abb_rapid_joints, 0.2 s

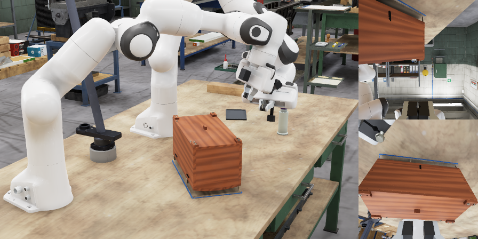R joints 45 45 6 57 -3 99 1, 518 149 276, -24 -26 -94, 75 -66 -1, 12. L joints -25 14 19 133 72 74 -145, 543 239 211, 1 -95 -32, 100 1 0, 2. Camera 1131 -1455 757, -46 83 -32, 88 48 -1
T_ROB_R: MoveAbsJ [44.8,45.3,5.5,56.6,-3.3,98.9,0.6], vmax, fine, tool0;
T_ROB_R: g_MoveTo 11.7;
T_ROB_L: MoveAbsJ [-24.9,14.5,18.6,133.1,71.9,74.2,-145.5], vmax, fine, tool0;
T_ROB_L: g_MoveTo 1.9;

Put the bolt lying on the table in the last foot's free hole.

T_ROB_R: MoveAbsJ [46.6,42.3,5.5,62.6,-7.2,86.2,-17.1], vmax, fine, tool0;
T_ROB_L: MoveAbsJ [-26.2,18.3,19.0,130.6,73.0,81.6,-147.0], vmax, fine, tool0;
T_ROB_L: g_MoveTo 0.0;
